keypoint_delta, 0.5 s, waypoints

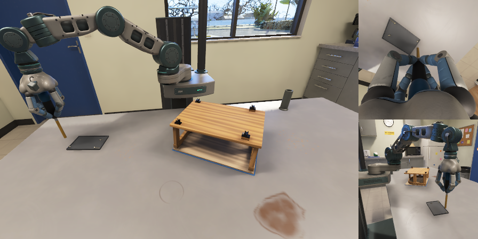R -510 282 565, 0 100 0, -98 0 20, 16, tips 0 -17 154, 18 0 155, 0 18 155, -18 0 155. Base. Camera 448, -2 51 86, 100 4 0

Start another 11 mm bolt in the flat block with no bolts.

R516521502477499491522499511t501519488i469498478m503468476r531498478 B500500500
